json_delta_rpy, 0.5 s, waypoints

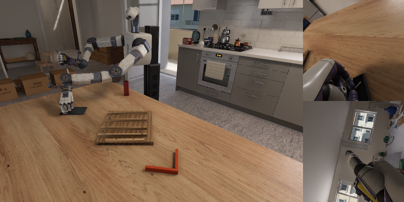R 682 -18 279, 37 77 52, 92 -40 -6, 0, tips 67 94 80, 21 42 82, 5 40 80, -11 39 78, -29 45 76. L 698 454 -2, 2 7 -100, -20 -98 -7, 0, tips 17 -39 105, 19 -56 107, 7 -44 69, -10 -41 62, -21 -40 56. Base. Camera 622 1575 564, -38 -82 -43, -91 42 1

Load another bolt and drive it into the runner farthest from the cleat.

{"right": {"position": {"x": 0.2, "y": 0.5, "z": 0.7}, "rotation": {"roll": -0.2, "pitch": 0.1, "yaw": 0.0}, "thumb": {"thumb_x": -1.7, "thumb_y": 0.7, "thumb_z": 1.1}, "index": {"index_x": 0.1, "index_y": -1.0, "index_z": -4.1}, "middle": {"middle_x": 0.1, "middle_y": 0.3, "middle_z": -5.7}, "ring": {"ring_x": -0.6, "ring_y": 0.1, "ring_z": -5.9}, "little": {"little_x": -0.1, "little_y": 0.0, "little_z": -1.6}}, "left": {"position": {"x": -0.7, "y": 0.0, "z": -2.0}, "rotation": {"roll": -0.2, "pitch": 0.2, "yaw": 0.0}, "thumb": {"thumb_x": 0.4, "thumb_y": -4.5, "thumb_z": -2.0}, "index": {"index_x": 0.7, "index_y": 4.7, "index_z": -2.2}, "middle": {"middle_x": 0.0, "middle_y": 0.0, "middle_z": -4.8}, "ring": {"ring_x": -0.1, "ring_y": -0.7, "ring_z": -4.4}, "little": {"little_x": 0.4, "little_y": -0.5, "little_z": -4.0}}}
